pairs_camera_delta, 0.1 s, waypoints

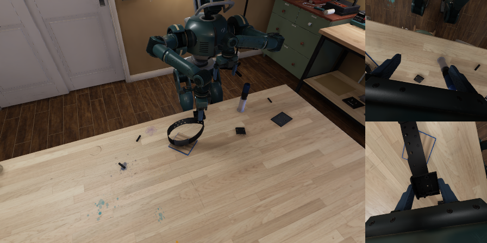R 81 -38 1036, -1 69 72, -8 -72 69, 53. L 240 -267 1214, 0 69 72, 93 -26 26, 110. Base. Camera 1691, 0 -69 -72

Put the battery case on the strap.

R: position x=-15 y=+4 z=+0 grip=-6 | L: position x=+0 y=+0 z=+0 | base forward=+0 left=+0 turn_left=+0.0
